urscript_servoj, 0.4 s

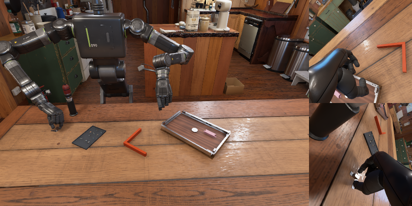R joints 59 63 -93 104 84 -24 -55, 424 -225 22, 35 -5 -94, 14 99 0, 11, tips 15 28 125, 15 66 126, 6 43 74, -10 40 66, -21 39 60. L joints 33 61 -33 113 47 -71 37, 475 328 162, 0 0 -100, -100 1 0, 19, tips 17 -23 106, 17 -71 107, 6 -44 74, -10 -40 66, -21 -39 60. Torso joints 319. Base. Camera 1202 259 658, -84 5 -54, 6 100 0
servoj([1.0360, 1.0932, -1.6176, 1.8124, 1.4577, -0.4188, -0.9591]) # right
rq_move(226) # right
set_thumb([0.015, 0.028, 0.125]) # right
set_index([0.015, 0.066, 0.126]) # right
set_middle([0.006, 0.043, 0.074]) # right
set_ring([-0.010, 0.040, 0.066]) # right
set_little([-0.021, 0.039, 0.060]) # right
servoj([0.5775, 1.0718, -0.5742, 1.9705, 0.8121, -1.2398, 0.6508]) # left
rq_move(205) # left
set_thumb([0.017, -0.023, 0.106]) # left
set_index([0.017, -0.071, 0.107]) # left
set_middle([0.006, -0.044, 0.074]) # left
set_ring([-0.010, -0.040, 0.066]) # left
set_little([-0.021, -0.039, 0.060]) # left
set_torso([0.319])
set_base([0.000, 0.000, 0.0000])

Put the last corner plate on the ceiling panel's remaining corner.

servoj([1.1154, 1.1617, -1.5651, 1.9265, 1.4630, -0.5321, -0.8883]) # right
set_thumb([0.015, 0.029, 0.125]) # right
set_index([0.015, 0.065, 0.126]) # right
set_middle([0.006, 0.044, 0.074]) # right
set_ring([-0.010, 0.040, 0.065]) # right
set_ring([-0.010, -0.041, 0.066]) # left
set_base([0.000, 0.000, -0.0002])
